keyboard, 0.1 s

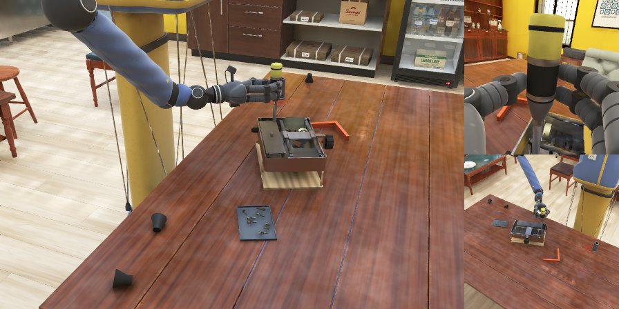R 139 520 1405, 95 -3 32, 32 -4 -95, 31, tips 0 -27 176, 15 27 178, -15 26 178. Base. Camera 757, 0 48 87, 100 -1 0

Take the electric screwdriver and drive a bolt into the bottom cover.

> f1 x15
